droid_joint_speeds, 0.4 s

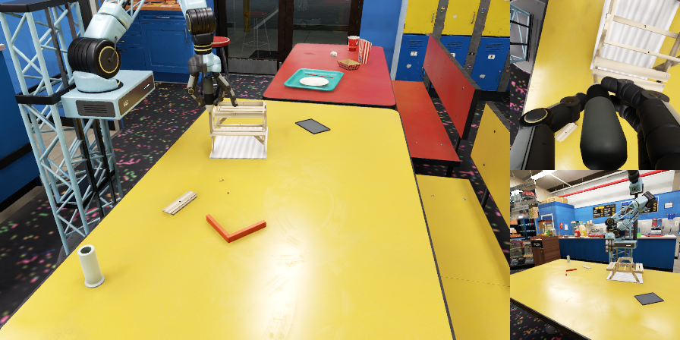R joints -73 48 -92 139 -120 -61 105, 462 14 242, 2 3 -100, 96 26 3, 25, tips 0 -22 175, 30 17 178, 0 27 177, -30 95 176. Torso joints 511. Base. Camera 825 -1326 729, -12 86 -49, 99 14 -1

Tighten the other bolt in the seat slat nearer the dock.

[0.57, -0.04, 0.19, -0.12, 0.05, -0.39, -0.36, 0.93, 0.000, 0.000, 0.000, 0.000, 0.000, 0.000, 0.000, 0.000, 0.000, 0.000, 0.000, 0.000, -0.004, 0.000, 0.000, 0.000]
